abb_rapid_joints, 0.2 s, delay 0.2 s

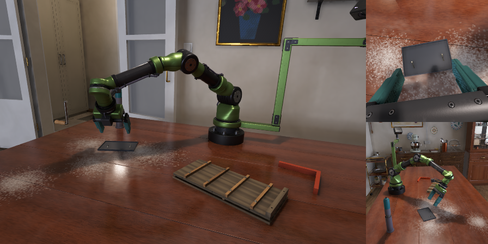R joints 28 57 -21 57 -46 105 -91, 327 -391 98, -56 -19 -81, -32 95 0, 94. Camera 1030 119 371, -91 -30 -27, -32 95 3
MoveAbsJ [28.2,57.4,-21.0,56.6,-46.2,104.6,-91.0], vmax, fine, tool0;
g_MoveTo 93.8;

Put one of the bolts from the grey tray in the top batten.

MoveAbsJ [28.9,53.2,-20.9,62.9,-39.8,97.5,-76.8], vmax, fine, tool0;
g_MoveTo 53.8;
